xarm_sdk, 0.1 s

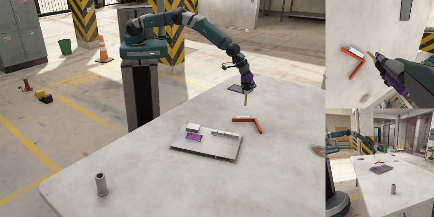R 539 634 191, 84 20 -51, -52 57 -63, 0, tips 72 92 78, 22 51 85, 5 42 72. Base. Camera 1848 144 815, -88 1 -48, 3 100 -4
arm.set_servo_cartesian([538.8, 633.6, 191.1, -128.8, 35.7, -101.5])
arm.set_gripper_position(0)
arm.move_thumb(71.7, 92.0, 78.2)
arm.move_index(22.0, 50.9, 85.2)
arm.move_middle(4.7, 41.9, 72.4)
base.move(0.0, 0.0, 0.0)

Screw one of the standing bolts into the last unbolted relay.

arm.set_servo_cartesian([555.8, 620.6, 190.7, -129.4, 35.5, -103.3])
arm.move_thumb(64.0, 95.6, 79.5)
arm.move_index(22.0, 49.2, 79.4)
arm.move_middle(5.0, 43.2, 65.5)
base.move(1.2, 0.0, -0.3)
